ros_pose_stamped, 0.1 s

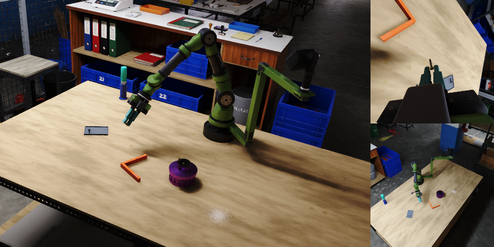R 487 5 124, 60 20 -77, 80 -15 58, 11. Camera 853 1462 948, -36 -80 -47, -93 36 10
pose: {position: {x: 0.4874, y: 0.0050, z: 0.1241}, orientation: {x: 0.693, y: 0.637, z: 0.307, w: 0.137}}
gripper: {position: 0.0108}

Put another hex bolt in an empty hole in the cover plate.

pose: {position: {x: 0.4825, y: 0.0140, z: 0.1279}, orientation: {x: 0.674, y: 0.650, z: 0.316, w: 0.153}}
gripper: {position: 0.0073}
